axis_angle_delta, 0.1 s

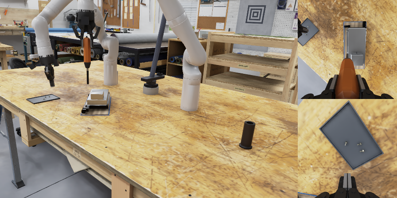R 522 -266 857, -4 20 -98, -61 -78 -13, 0. L 441 -43 1090, 0 -1 -100, -75 67 -1, 32. Camera 1137 976 1203, -72 -62 -31, -67 74 5

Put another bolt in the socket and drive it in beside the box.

right position: 1.5 -0.1 -0.7; rotation: -0.49 0.02 -0.87 10.9; gripper: 1.4
left position: 3.2 2.7 -1.8; rotation: 0.87 -0.45 0.22 0.2; gripper: 0.0
